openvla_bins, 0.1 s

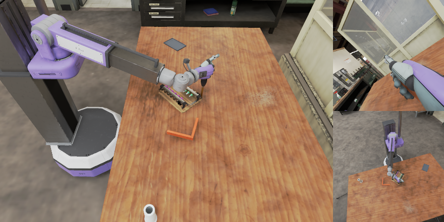R 211 -263 1127, 18 -67 72, 98 11 -14, 0, tips 65 95 80, 22 31 63, 6 27 63, -11 29 68, -27 37 73. Base. Camera 1655, 0 -66 -75

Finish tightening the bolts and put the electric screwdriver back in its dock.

128 129 129 130 128 128 0 128 128 128 128 128 128 128 128 128 128 128 128 128 128 128 128 128 128
